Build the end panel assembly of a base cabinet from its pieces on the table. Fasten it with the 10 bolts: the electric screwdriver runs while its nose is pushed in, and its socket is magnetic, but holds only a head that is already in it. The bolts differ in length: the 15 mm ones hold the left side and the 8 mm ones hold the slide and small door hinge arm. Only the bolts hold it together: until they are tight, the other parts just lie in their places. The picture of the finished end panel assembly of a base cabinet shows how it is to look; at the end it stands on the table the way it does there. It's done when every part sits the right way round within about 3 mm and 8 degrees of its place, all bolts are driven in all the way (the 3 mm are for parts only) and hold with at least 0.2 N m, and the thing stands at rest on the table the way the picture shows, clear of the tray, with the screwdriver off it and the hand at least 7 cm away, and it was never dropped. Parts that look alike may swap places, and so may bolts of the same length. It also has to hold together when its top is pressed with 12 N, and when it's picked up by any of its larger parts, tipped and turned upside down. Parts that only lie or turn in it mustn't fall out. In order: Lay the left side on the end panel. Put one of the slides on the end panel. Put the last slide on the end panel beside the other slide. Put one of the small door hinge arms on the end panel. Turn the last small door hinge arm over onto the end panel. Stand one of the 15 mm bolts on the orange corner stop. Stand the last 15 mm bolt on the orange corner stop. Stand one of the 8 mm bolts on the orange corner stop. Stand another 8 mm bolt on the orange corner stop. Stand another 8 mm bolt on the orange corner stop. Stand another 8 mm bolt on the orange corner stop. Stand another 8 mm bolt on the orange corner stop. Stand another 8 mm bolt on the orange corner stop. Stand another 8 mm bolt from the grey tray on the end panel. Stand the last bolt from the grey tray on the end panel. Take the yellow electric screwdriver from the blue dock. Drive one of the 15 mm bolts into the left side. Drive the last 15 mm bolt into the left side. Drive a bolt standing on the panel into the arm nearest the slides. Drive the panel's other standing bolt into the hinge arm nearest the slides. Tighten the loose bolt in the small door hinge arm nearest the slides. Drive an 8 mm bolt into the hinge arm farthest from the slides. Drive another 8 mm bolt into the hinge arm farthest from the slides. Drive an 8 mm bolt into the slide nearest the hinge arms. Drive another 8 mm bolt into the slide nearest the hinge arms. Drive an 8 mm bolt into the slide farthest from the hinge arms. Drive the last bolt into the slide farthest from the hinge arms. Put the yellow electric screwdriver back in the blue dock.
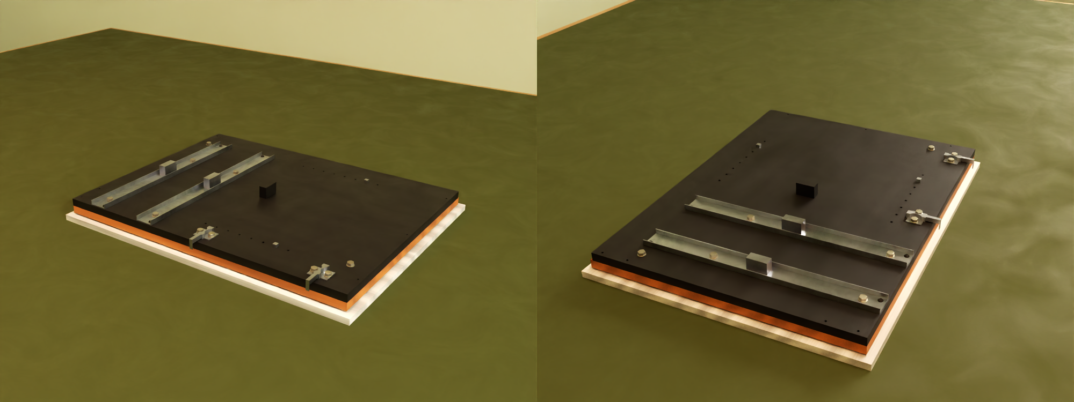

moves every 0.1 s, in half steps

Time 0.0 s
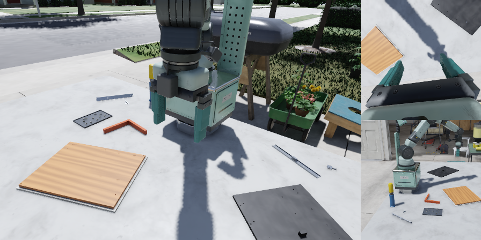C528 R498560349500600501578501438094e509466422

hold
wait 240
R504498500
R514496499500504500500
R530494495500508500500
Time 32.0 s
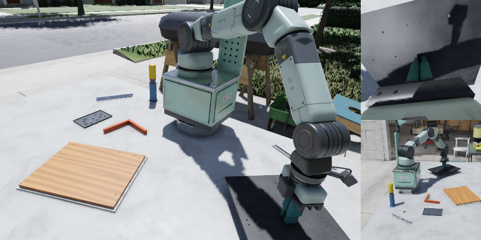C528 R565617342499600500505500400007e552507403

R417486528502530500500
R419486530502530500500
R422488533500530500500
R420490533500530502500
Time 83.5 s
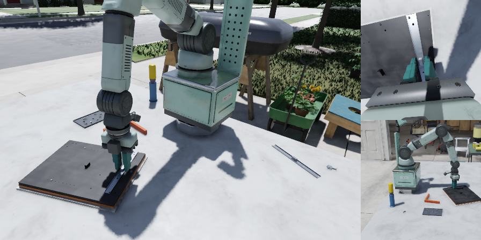C528 R455623392500600501597500475021e469489419

R500492500
R502486502
R512478505
R524472505500498500500
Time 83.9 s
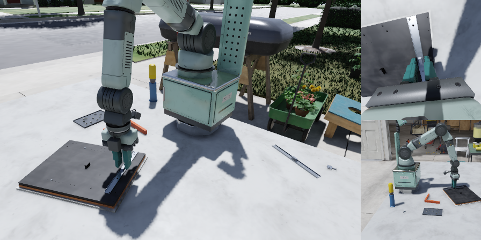C528 R456620392500600501597500475021e470486420

R544470504500494500500
R564472507500492500505
R582476510500488500500
R596482512500486500500
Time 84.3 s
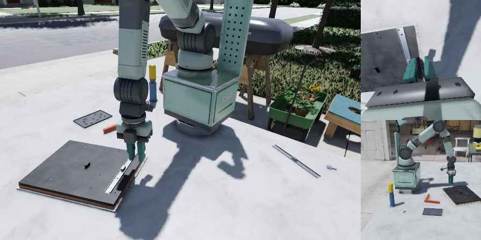C528 R469614394500600500598500481021e479479420

R601486516500488500500
R605488517500486500500
R601488516500486500500
R599488516500488498500
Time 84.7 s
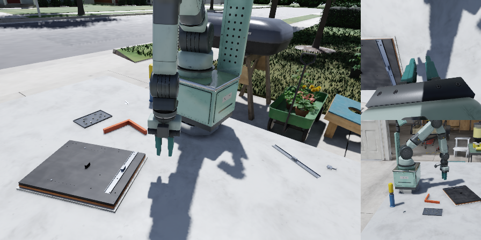C528 R489612396499600500600501490026e496474418

R599490516500488498500
R599492514502486500500
R604492513502486500500
R606494513500486500500
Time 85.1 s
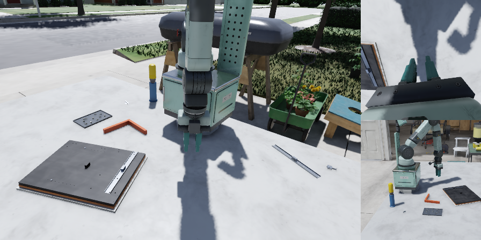C528 R513609400499600501600501501026e513471417

R603496515500486498500
R601500516500486498500
R599502518500486500500
R603502519500486500500
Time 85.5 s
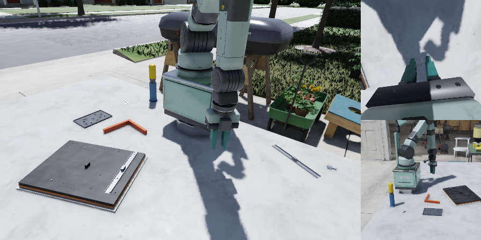C528 R535609404499600501599501512026e531470419

R601504518500486500500
R599506518500488500500
R605508517500486498500
R607508515500486498500
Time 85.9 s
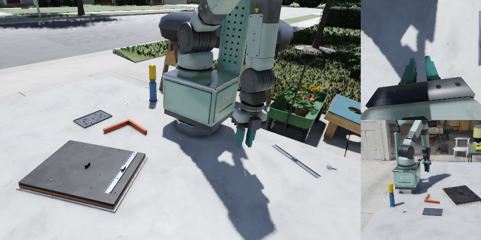C528 R557610407499600500598501522026e548472424

R605508517500486500500
R603510517500488500500
R601512514500488498500
R601512514500486498500
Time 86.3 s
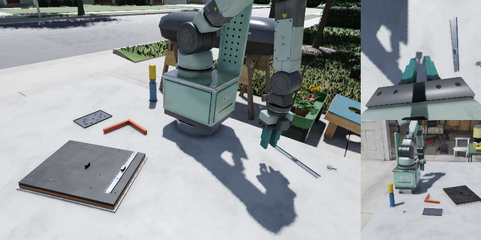C528 R580612411499600500595501531026e563476430

R604514513500486500500
R602516512500488500500
R586520512500490500500
R566524511500492498500
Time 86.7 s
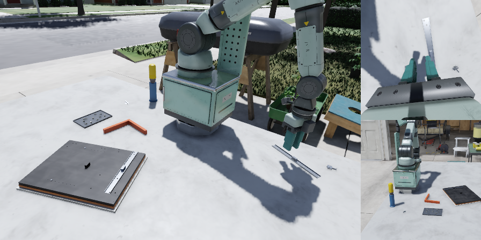C528 R601616413499600500592501540026e575483435

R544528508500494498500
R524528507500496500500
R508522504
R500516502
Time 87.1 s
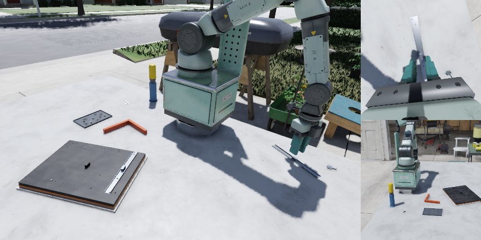C528 R607622415499600501590501543026e580489436

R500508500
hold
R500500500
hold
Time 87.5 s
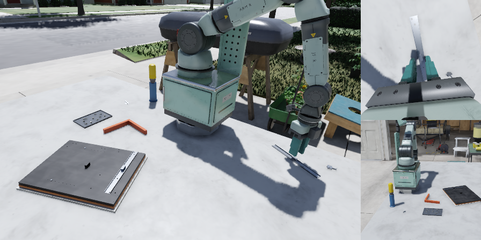C528 R607623415499600500590501543026e581490435

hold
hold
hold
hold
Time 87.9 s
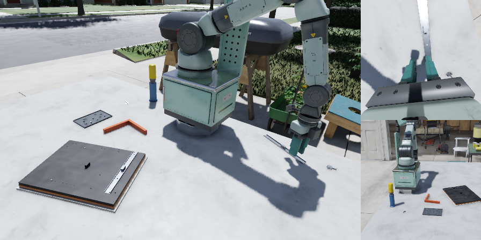C528 R607623415499600500590501543026e580490435

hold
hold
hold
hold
